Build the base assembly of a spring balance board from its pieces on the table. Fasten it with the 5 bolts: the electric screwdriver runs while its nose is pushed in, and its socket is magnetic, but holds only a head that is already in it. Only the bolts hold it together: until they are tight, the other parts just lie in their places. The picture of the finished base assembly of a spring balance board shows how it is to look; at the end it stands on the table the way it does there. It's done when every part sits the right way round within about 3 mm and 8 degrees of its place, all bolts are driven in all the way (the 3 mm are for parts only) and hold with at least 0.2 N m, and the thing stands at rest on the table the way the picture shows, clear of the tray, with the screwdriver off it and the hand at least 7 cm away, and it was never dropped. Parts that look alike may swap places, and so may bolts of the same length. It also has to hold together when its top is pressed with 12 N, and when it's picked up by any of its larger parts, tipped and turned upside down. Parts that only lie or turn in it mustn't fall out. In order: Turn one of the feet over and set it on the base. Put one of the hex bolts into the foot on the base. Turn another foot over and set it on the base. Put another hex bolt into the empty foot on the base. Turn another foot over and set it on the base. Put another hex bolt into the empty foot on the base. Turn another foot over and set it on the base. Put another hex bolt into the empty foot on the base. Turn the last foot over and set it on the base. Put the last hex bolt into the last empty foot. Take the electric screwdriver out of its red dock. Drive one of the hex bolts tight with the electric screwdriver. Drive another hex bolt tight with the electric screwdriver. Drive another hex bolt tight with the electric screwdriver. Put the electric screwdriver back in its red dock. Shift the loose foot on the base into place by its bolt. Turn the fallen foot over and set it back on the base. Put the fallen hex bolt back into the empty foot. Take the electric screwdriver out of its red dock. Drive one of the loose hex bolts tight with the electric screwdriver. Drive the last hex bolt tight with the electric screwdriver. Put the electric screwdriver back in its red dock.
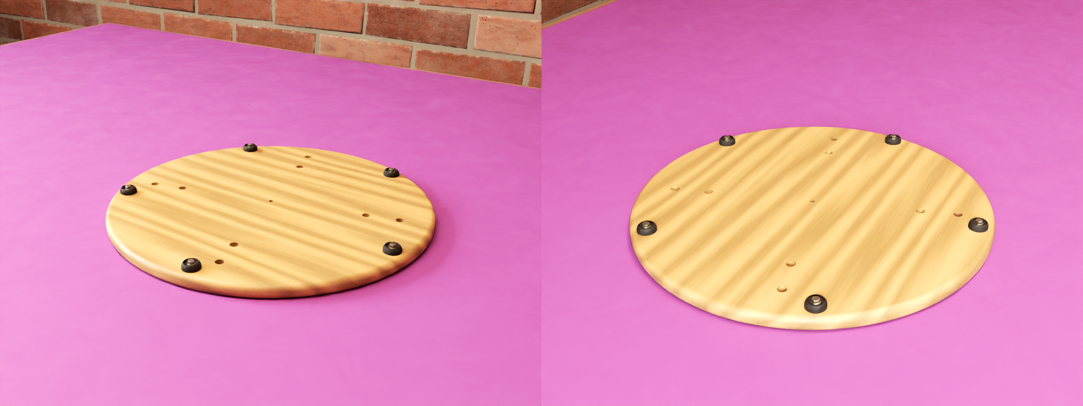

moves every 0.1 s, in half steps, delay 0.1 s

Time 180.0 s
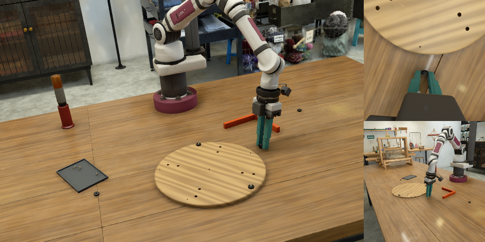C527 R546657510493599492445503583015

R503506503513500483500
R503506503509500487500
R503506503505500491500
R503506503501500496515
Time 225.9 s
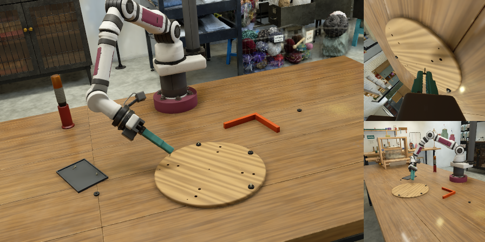C527 R484643492580555477486555583006

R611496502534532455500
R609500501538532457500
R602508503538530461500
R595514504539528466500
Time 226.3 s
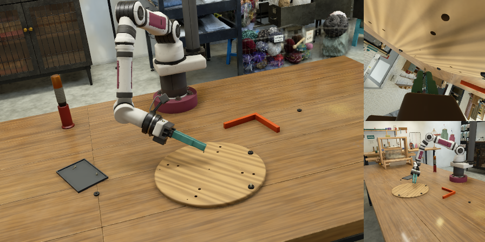C527 R504643492588537471517534593006

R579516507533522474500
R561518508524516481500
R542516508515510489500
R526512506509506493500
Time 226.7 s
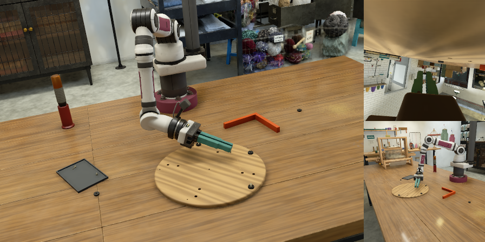C527 R521647493589528464536506593006

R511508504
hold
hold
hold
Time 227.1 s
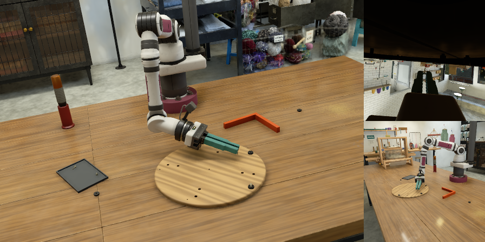C527 R524648494589526463538501592006

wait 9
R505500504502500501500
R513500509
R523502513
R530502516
